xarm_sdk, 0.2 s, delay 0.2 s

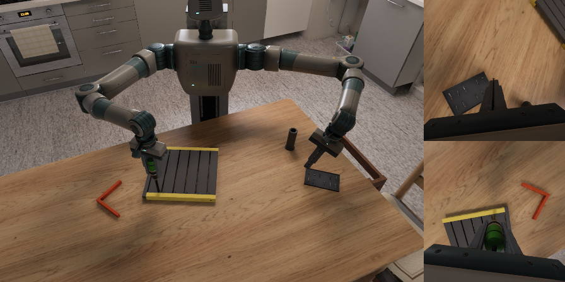R 661 -181 159, 0 0 -100, -34 -94 0, 37. L 539 459 75, 6 -34 -94, -54 -80 26, 2. Base. Camera 1431 93 1114, -70 -4 -71, -4 100 -2
right.set_servo_cartesian([660.8, -180.7, 159.0, 179.9, 0.0, -20.0])
right.set_gripper_position(243)
left.set_servo_cartesian([538.7, 459.5, 74.8, 164.8, -13.4, -30.6])
left.set_gripper_position(11)
base.move(0.0, 0.0, 0.0)

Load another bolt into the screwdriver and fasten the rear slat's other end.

right.set_servo_cartesian([661.0, -180.0, 153.3, 180.1, 0.1, -20.0])
right.set_gripper_position(177)
left.set_servo_cartesian([542.1, 342.8, 101.5, 152.2, -37.8, -44.3])
left.set_gripper_position(2)
